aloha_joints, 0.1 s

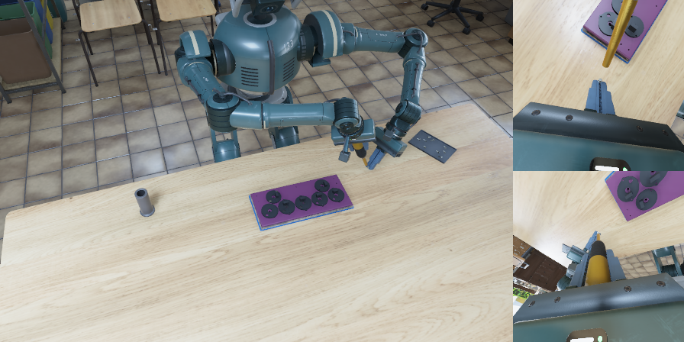R joints 99 -2 -90 69 -62 70 -87, 436 174 227, -17 47 -87, -45 -82 -35, 30. L joints 50 80 -65 115 100 -54 136, 400 277 65, 18 -50 -85, -94 -34 0, 2. Torso joints 326. Base. Camera 1074 -352 1031, -61 20 -77, 31 95 1
[0.867, 1.400, -1.137, 2.011, 1.738, -0.949, 2.369, 0.01, 1.724, -0.027, -1.567, 1.212, -1.090, 1.224, -1.517, 0.27, 0.326, 0.000, 0.000, 0.000]

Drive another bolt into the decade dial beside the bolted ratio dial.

[0.866, 1.400, -1.137, 2.011, 1.737, -0.949, 2.370, 0.00, 1.722, -0.028, -1.568, 1.211, -1.091, 1.222, -1.517, 0.00, 0.327, 0.000, 0.000, 0.000]
